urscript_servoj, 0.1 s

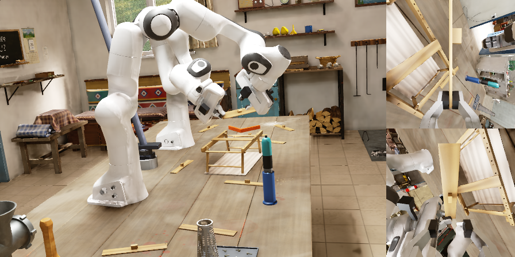R joints 7 16 24 111 33 81 -32, 462 -4 273, -62 37 -70, 50 -50 -71, 36. L joints -9 -13 62 148 -93 18 16, 363 -24 230, 73 -20 -66, 50 -51 70, 4. Camera 720 -1784 579, -26 94 -22, 97 24 -9
servoj([0.1153, 0.2852, 0.4132, 1.9349, 0.5805, 1.4094, -0.5555]) # right
rq_move(139) # right
servoj([-0.1616, -0.2286, 1.0777, 2.5803, -1.6184, 0.3143, 0.2856]) # left
rq_move(243) # left

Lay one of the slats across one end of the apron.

servoj([0.1208, 0.2894, 0.4159, 1.9421, 0.5831, 1.3954, -0.5555]) # right
rq_move(190) # right
rq_move(255) # left
